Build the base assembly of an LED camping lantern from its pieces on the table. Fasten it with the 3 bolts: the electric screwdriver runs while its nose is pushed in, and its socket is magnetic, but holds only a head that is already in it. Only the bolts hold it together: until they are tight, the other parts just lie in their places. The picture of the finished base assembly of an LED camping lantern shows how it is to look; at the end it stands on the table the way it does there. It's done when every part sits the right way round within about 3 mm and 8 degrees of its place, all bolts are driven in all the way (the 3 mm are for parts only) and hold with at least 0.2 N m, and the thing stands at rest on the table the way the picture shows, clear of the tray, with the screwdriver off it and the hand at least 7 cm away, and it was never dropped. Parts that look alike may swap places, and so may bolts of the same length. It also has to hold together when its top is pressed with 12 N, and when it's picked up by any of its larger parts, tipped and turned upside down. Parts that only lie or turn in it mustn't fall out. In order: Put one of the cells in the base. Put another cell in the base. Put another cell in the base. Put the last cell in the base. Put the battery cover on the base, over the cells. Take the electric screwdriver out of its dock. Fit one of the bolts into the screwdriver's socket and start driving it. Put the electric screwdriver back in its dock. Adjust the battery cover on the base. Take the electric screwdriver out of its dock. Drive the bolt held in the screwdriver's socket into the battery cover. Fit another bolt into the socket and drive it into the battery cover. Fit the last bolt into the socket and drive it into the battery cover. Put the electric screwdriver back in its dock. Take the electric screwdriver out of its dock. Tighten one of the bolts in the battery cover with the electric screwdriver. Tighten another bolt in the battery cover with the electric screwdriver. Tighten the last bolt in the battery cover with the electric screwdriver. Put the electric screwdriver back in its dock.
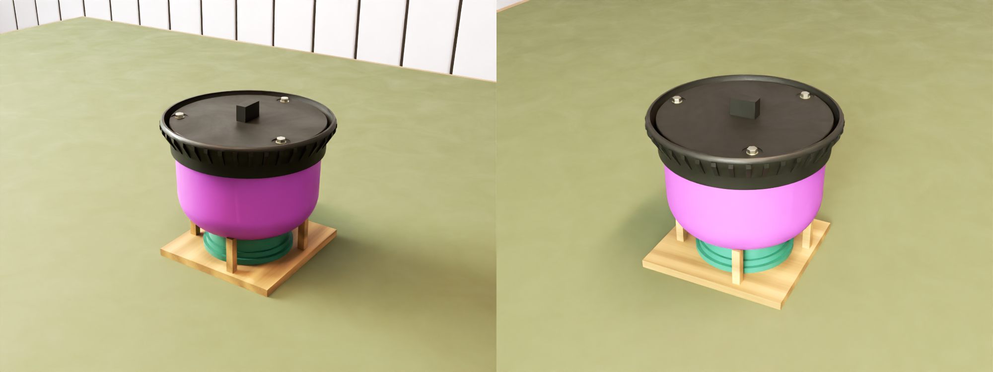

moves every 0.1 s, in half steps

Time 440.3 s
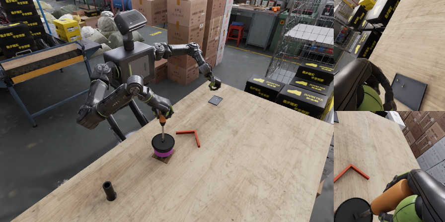C539 R493644416501600503599499514027t515527624i524570625m506566625r490543556l478542551e408640409 L586691543497599511403500476000t518459606i519450607m507455562r490457556l478458551e549637607

L475470469516534503500
L475472469515534501500
L475472467517534500500
L472472466517532500500e516494468
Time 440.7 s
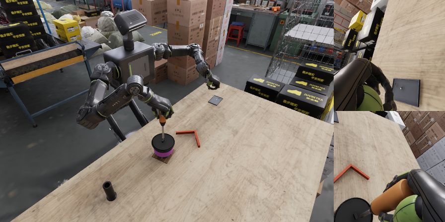C539 R493644416501600503599499514027t515527624i524570625m506566625r490543556l478542551e408640409 L581685536501597523400500502000t518459606i519450607m507455562r490457556l478458551e551637602

L470476464516532498500
L470478464516534496500
L469480463516534496500
L469482463514532497500
